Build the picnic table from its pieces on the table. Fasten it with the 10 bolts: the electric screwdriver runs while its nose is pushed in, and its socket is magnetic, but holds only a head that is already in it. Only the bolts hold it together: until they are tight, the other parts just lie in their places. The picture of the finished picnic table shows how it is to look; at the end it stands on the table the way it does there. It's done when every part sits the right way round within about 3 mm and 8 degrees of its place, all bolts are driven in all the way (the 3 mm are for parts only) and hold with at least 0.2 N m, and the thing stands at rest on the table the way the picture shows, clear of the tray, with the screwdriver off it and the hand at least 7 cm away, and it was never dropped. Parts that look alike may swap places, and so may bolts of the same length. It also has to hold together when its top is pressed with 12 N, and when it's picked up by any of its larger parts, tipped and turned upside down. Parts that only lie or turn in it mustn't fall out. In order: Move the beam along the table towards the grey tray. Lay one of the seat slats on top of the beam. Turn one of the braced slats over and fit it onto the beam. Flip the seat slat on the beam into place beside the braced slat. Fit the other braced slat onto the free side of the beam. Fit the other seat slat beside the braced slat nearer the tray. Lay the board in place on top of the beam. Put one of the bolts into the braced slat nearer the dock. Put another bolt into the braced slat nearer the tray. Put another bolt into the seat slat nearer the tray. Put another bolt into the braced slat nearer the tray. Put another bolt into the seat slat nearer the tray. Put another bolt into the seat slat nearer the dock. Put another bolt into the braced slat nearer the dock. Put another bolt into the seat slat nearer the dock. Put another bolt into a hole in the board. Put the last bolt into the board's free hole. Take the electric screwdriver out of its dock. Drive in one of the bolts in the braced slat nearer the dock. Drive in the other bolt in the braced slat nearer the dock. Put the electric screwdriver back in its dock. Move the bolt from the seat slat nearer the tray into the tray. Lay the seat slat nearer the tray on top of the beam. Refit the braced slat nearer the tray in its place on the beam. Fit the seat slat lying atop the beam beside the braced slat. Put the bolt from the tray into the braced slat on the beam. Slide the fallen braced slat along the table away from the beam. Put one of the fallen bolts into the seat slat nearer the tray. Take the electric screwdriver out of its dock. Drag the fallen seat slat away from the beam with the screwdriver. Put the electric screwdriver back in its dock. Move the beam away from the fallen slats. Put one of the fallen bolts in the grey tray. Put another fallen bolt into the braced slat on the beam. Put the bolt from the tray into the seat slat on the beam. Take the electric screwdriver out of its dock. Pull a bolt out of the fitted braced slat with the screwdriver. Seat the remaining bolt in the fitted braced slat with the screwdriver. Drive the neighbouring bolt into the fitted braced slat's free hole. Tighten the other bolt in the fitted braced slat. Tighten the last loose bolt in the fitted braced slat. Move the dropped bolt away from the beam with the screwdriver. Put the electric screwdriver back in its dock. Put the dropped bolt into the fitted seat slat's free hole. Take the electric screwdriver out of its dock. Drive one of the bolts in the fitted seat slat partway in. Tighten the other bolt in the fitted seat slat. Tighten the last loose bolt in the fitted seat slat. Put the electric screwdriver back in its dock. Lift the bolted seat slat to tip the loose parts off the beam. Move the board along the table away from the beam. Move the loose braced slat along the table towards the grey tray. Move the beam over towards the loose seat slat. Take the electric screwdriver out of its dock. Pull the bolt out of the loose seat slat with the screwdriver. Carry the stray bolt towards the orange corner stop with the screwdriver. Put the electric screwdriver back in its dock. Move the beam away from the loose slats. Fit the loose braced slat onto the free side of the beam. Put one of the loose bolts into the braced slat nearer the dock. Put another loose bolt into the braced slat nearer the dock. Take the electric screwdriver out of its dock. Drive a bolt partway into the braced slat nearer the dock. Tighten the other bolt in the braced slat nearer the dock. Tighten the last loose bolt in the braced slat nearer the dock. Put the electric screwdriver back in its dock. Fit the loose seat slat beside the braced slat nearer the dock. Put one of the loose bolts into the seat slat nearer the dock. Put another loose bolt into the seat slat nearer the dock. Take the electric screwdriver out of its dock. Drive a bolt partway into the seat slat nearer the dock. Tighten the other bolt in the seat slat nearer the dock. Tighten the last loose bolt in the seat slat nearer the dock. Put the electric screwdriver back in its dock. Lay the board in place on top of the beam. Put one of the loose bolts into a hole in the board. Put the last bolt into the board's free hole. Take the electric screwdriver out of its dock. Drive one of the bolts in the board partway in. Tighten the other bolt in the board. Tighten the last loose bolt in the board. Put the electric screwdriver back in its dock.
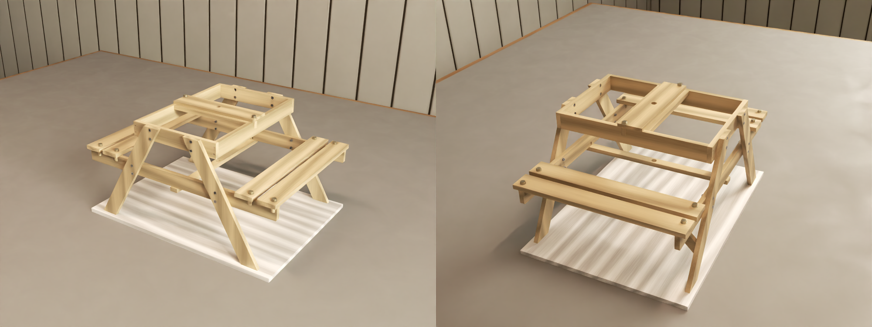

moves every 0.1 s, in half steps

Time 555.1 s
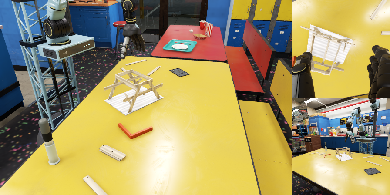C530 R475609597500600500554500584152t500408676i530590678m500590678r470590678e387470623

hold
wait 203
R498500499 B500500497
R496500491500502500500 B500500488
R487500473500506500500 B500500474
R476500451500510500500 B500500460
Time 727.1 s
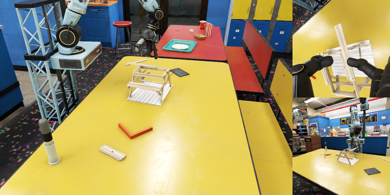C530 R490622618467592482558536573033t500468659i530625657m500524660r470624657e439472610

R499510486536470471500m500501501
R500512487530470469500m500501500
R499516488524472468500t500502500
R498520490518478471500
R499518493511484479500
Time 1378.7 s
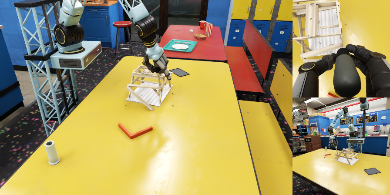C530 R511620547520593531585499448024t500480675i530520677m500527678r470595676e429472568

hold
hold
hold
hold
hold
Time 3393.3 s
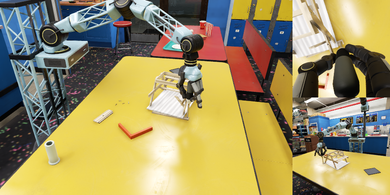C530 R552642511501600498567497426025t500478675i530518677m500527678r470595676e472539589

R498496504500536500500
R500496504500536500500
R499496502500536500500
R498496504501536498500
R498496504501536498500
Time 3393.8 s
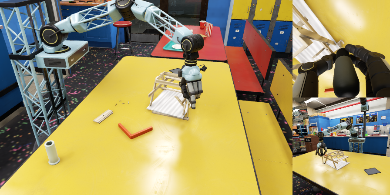C530 R552642512500600498538498407025t500478675i530518677m500527678r470595676e473541592

R498494504500536500500
R500496504500536500500
R500496504500536500500e507512513
R498496504500528500500
R501496503500514500500
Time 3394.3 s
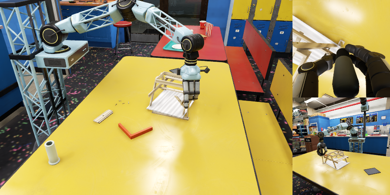C530 R552642513499600498506498400025t500478675i530518677m500527678r470595676e474544595

hold
hold
hold
hold
R498496499
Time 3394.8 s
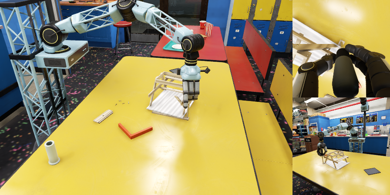C530 R552642513499600498505498400025t500478675i530518677m500527678r470595676e474544594

hold
hold
hold
hold
hold
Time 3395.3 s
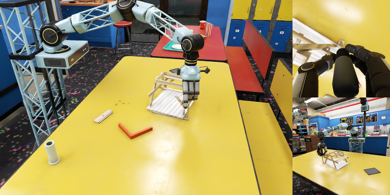C530 R552642513499600498505498400025t500478675i530518677m500527678r470595676e474544594

hold
hold
hold
hold
hold
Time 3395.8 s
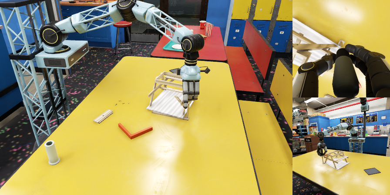C530 R552642513499600498505498400025t500478675i530518677m500527678r470595676e474544594

hold
hold
hold
hold
hold
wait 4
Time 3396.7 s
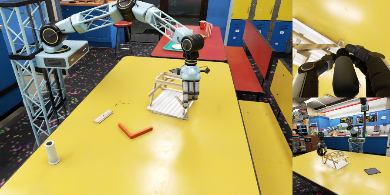C530 R552642513499600498505498400025t500478675i530518677m500527678r470595676e474544594

hold
hold
hold
hold
hold
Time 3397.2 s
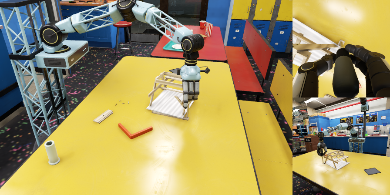C530 R552642513499600498505498400025t500478675i530518677m500527678r470595676e474544594

hold
hold
hold
hold
hold
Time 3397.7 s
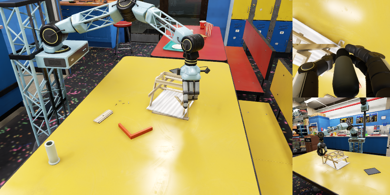C530 R552642513499600498505498400025t500478675i530518677m500527678r470595676e474544594

hold
hold
hold
hold
hold
hold
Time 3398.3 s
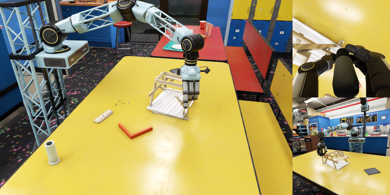C530 R552642513499600498505498400025t500478675i530518677m500527678r470595676e474544594

hold
hold
hold
hold
hold
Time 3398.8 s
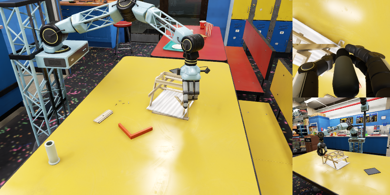C530 R552642513499600498505498400025t500478675i530518677m500527678r470595676e474544594

hold
hold
hold
hold
hold
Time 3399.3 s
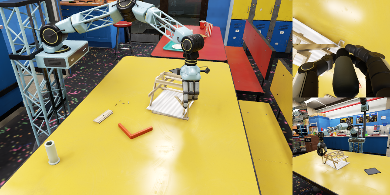C530 R552642513499600498505498400025t500478675i530518677m500527678r470595676e474544594

hold
hold
hold
hold
hold
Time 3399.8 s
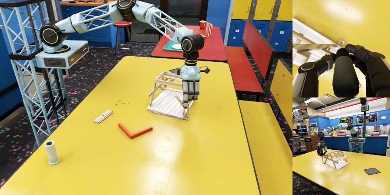C530 R552642513499600498505498400025t500478675i530518677m500527678r470595676e474544594

hold
R500496500498484499500
R499496497498456499500
R498494495500440500500
R499494493501436498500
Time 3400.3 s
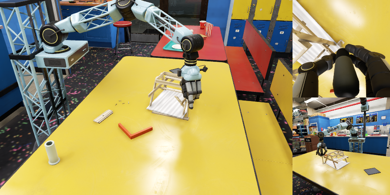C530 R552642512500600497537498407025t500478675i530518677m500527678r470595676e473542593

R500494496501436498500
R502494496500436500500e495492488
R502496496500436500500
R504496497500436500500
R502494496500436500500
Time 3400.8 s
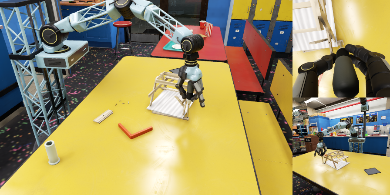C530 R553642511502600498584498445025t500478675i530518677m500527678r470595676e471539589

R504494497501436498500
R504496497501436498500
R501496498500436500500e494496486
R503496499500436500500
R504496500500436500500
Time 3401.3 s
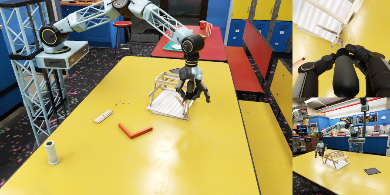C530 R554642511502600500600498503025t500478675i530518677m500527678r470595676e469537584

R504494500500436500500
R504494500500436500500
R504496500501436498500e496498482
R504496500503436499500
R504496502502436501500
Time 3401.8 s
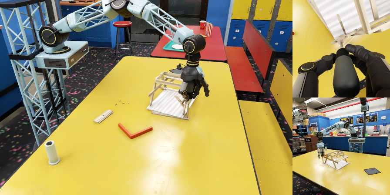C530 R555642510502600502580497560025t500478675i530518677m500527678r470595676e468536579

R504496500500436500500
R502496501500470500500
R498496499500520500500
R496496500500552500500
R494494499500562500500
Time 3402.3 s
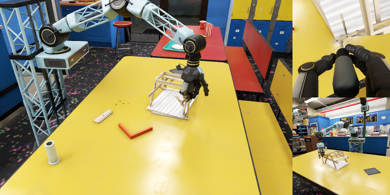C530 R555642510502600501582498557025t500478675i530518677m500527678r470595676e467536577

R494494499500562500500e509500521
R494496499500560500500
R495498502500560500500
R493496501500562500500
R495494502500560500500
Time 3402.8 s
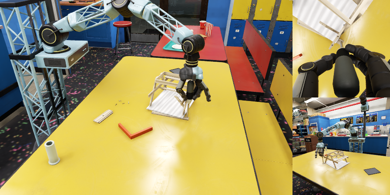C530 R554642510502600500600498502025t500478675i530518677m500527678r470595676e469536582

R496492503500560500500e506506519
R496494503501560498500
R496494503501560498500
R495494502500560500500
R496496503500560500500e508512520
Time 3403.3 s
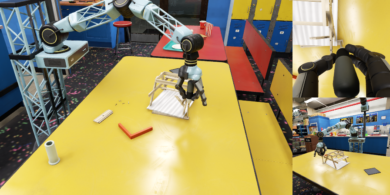C530 R553641511502600498585498448025t500478675i530518677m500527678r470595676e470537587

R497498505500560500500
R495496504500560500500
R496494503500560500500
R498496504500560500500
R500496504500560500500
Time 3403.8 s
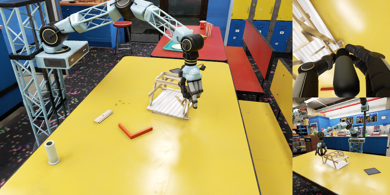C530 R552641512500600498543498410025t500479675i530518677m500527678r470595676e472541591

R500496504500562500500e508514518
R499496506500562500500
R499498506498560499500
R500496504499560497500
R501494503501560498500
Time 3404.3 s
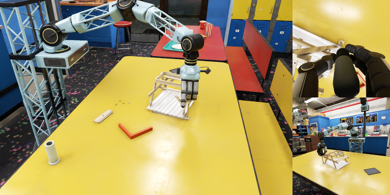C530 R552641513499600498487497401025t500479675i530518677m500527678r470595676e474544595

R503496504500560500500e505520507
R503498504500560500500
R503496504500560500500
R501494503500560500500
R499498502500528500500
